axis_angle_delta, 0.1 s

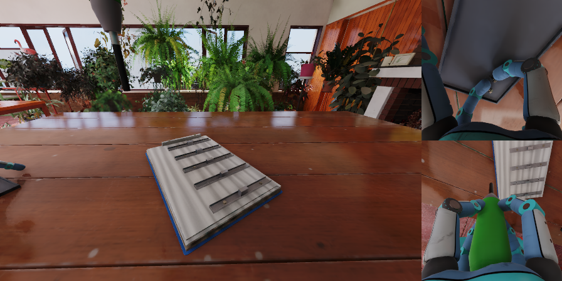R 425 -12 323, 1 0 -100, -71 -71 -1, 26, tips 0 -20 122, 20 0 122, 0 19 122, -20 0 122. L 567 363 2, 0 0 -100, -87 -49 0, 10, tips 0 12 111, 97 0 108, 0 -12 111, -96 0 108. Base. Head -24 25. Camera 162 -37 221, 83 -36 -42, -40 -92 0

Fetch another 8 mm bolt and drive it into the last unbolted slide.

right position: 0.0 0.0 0.1; gripper: 1.1; thumb: 0.1 3.0 -2.0; index: -4.0 -0.1 -3.4; middle: 0.4 -3.9 -3.2; ring: 3.8 -0.1 -3.2
left position: 0.0 0.0 -0.3; rotation: -0.19 0.86 -0.47 0.1; gripper: 0.2; thumb: 0.0 -0.4 0.1; index: -0.1 0.0 0.0; middle: 0.0 0.4 0.1; ring: 0.0 0.0 0.0
base: 0.0 0.0 0.0
head: -0.2 0.0
